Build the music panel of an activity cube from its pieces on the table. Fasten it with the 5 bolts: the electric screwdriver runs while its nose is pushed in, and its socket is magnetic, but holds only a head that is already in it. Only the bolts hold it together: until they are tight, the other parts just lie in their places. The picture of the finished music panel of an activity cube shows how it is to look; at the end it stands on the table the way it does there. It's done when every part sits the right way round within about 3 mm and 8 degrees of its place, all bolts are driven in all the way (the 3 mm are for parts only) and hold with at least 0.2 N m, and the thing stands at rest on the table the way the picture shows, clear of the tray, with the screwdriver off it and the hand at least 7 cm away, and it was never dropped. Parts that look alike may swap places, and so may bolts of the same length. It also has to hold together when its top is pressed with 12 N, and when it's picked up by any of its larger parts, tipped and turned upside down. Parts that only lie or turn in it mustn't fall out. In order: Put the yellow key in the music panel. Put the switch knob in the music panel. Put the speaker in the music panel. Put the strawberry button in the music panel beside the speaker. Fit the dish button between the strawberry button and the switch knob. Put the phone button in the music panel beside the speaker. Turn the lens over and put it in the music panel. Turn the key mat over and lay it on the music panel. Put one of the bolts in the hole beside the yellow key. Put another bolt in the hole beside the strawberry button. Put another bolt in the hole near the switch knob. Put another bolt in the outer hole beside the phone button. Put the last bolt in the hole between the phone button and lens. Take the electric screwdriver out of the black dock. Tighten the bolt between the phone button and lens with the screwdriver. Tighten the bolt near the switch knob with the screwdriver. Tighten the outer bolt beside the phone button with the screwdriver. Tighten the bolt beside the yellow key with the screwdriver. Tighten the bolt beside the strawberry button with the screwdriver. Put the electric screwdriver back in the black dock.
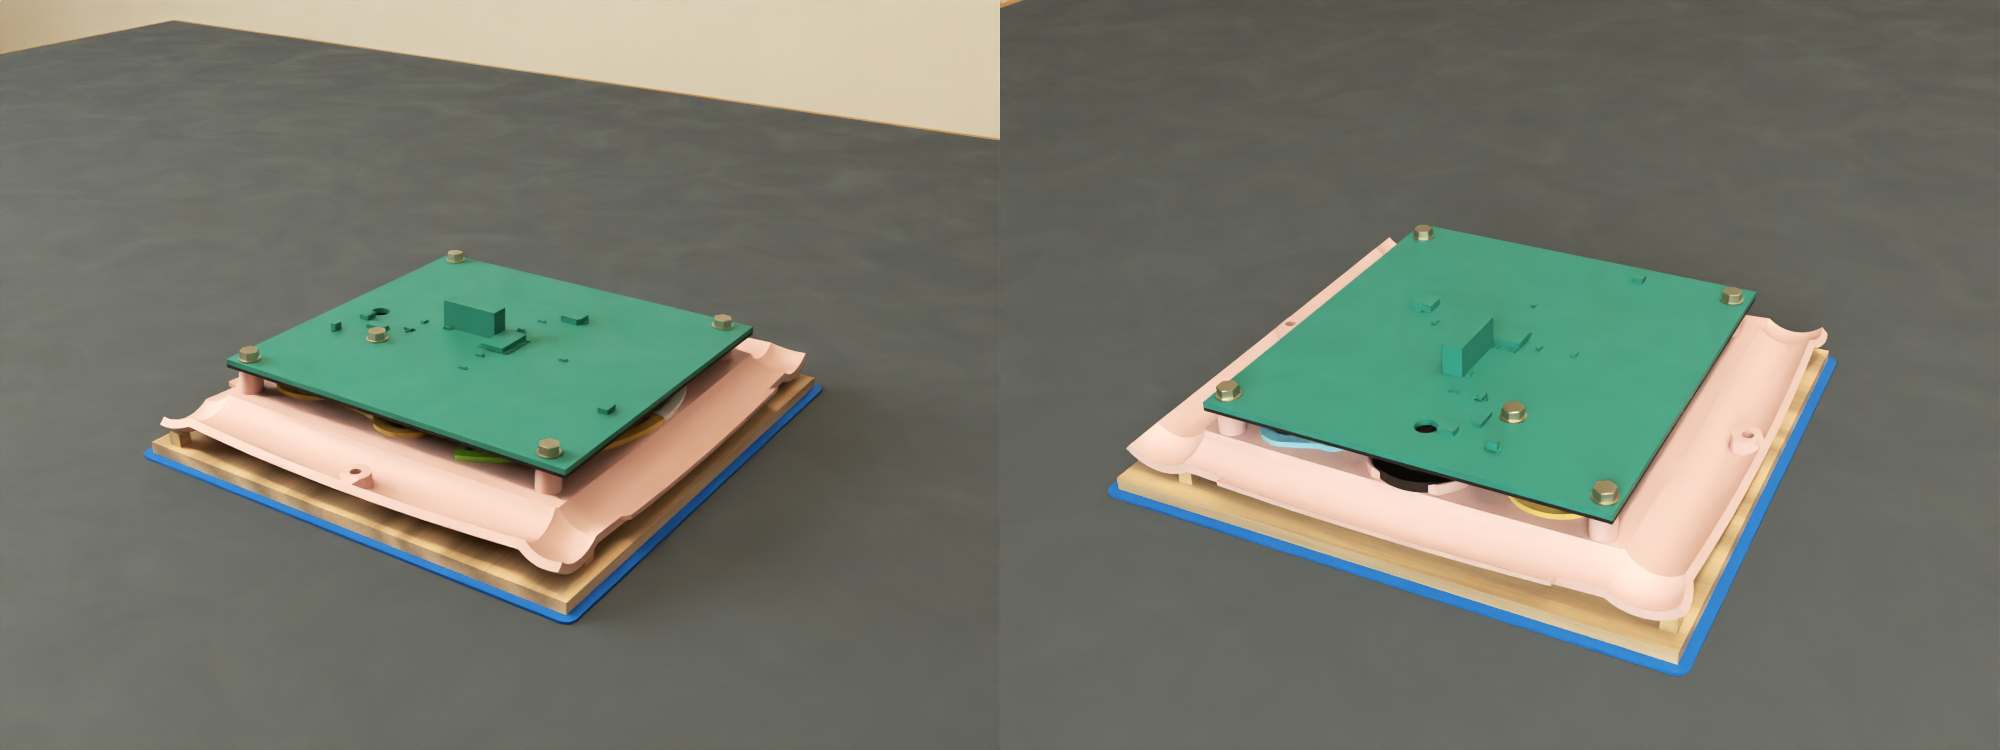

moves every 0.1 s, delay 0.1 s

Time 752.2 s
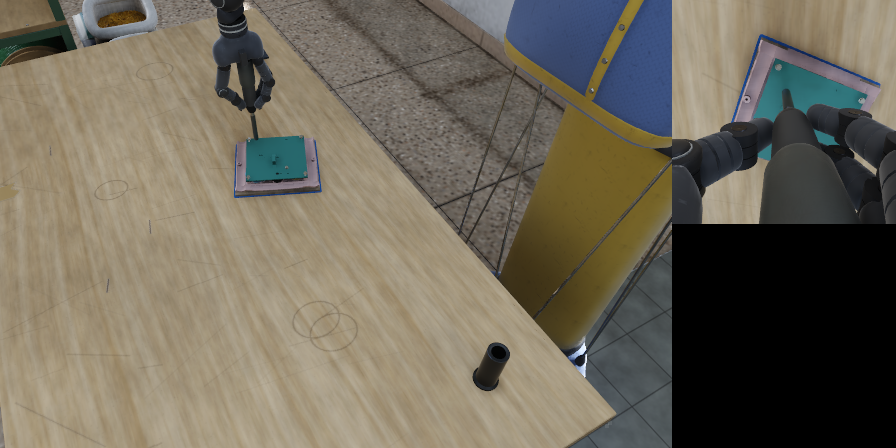C548 R448685515505600502591495541018t500482676i515526677m485521678e491572606

R492501507
hold
R500498500
hold
hold
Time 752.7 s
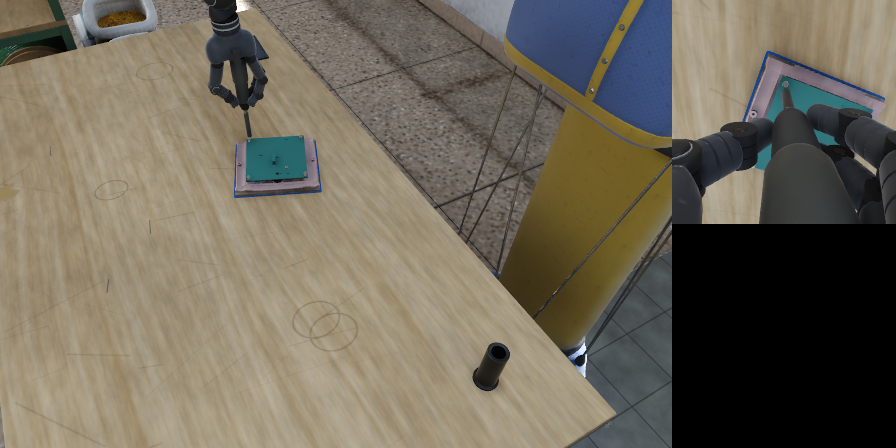C548 R443686519504600502591495541018t500482676i515526677m485521678e491571607

hold
hold
hold
hold
hold
hold
Rm500480492
hold
hold
hold
hold
Ri500493498
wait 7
R501497501
R501498504500500501500
R500500507
R500501506
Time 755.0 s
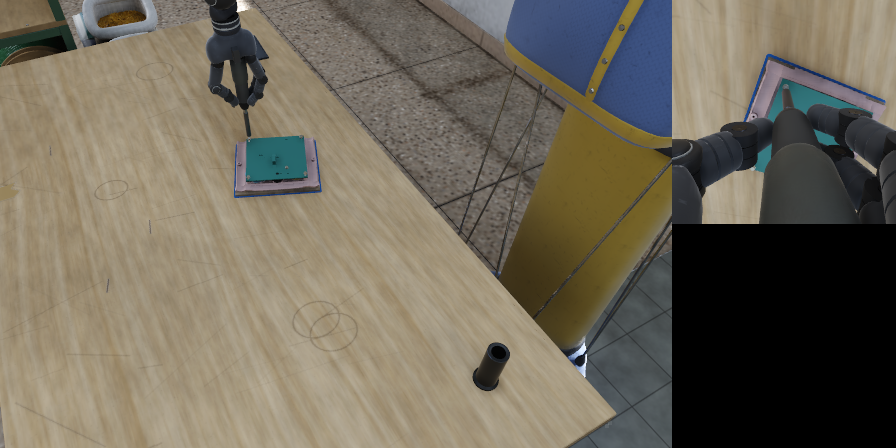C548 R443687521503600502591496541018t500482676i515526677m485520678e492571608

R501501503
R501501500500500501500
R501501499
hold
hold
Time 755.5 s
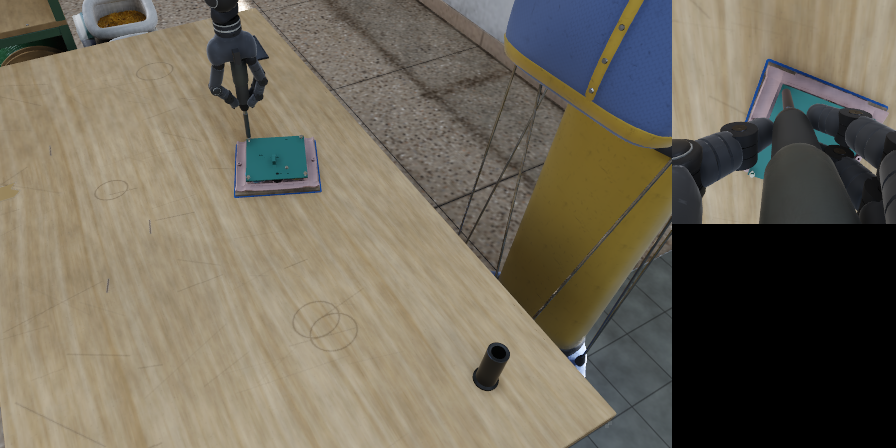C548 R442689522503600502591497541018t500482676i515526677m485520678e493572608

hold
hold
Ri500493499
hold
hold
R501496499i500493498
R502495498e499497499
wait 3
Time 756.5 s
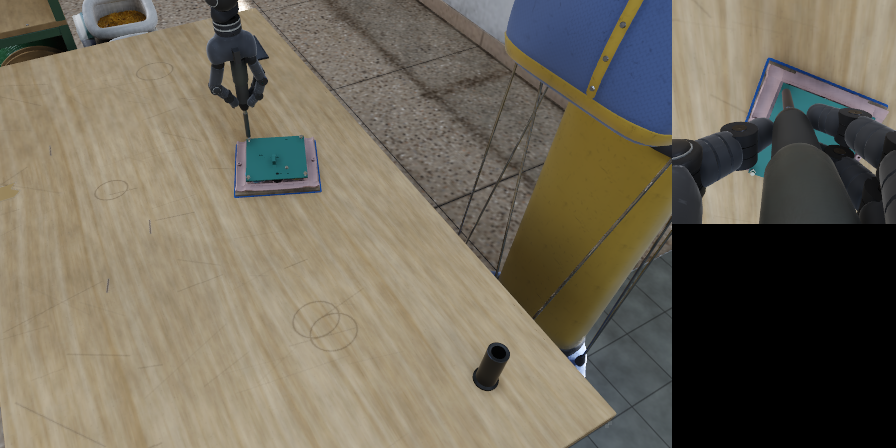C548 R442688521502600502591497541018t500482676i515526677m485520678e493570608

R501497499
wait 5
R501498500
R501499500
hold
R502498499
